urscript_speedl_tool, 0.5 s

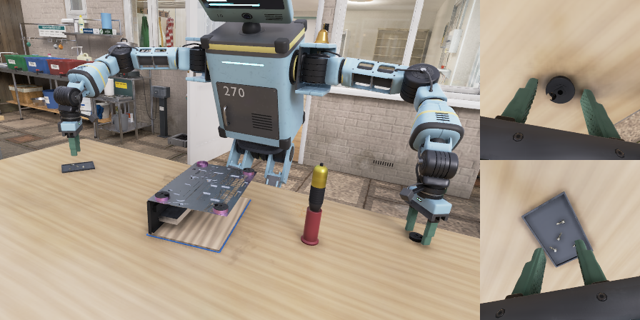R -615 409 1119, 0 100 0, 25 0 -97, 40. L 525 461 730, 1 100 0, -13 0 99, 58. Base. Camera 480, 2 35 94, 100 -5 0

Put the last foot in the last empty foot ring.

speedl(in_tool([0.000, 0.000, 0.000, 0.00, 0.00, 0.00]), a=5) # right
rq_move(162) # right
speedl(in_tool([0.000, 0.000, 0.001, 0.00, 0.00, 0.00]), a=5) # left
rq_move(254) # left
set_base([0.000, 0.000, 0.000])
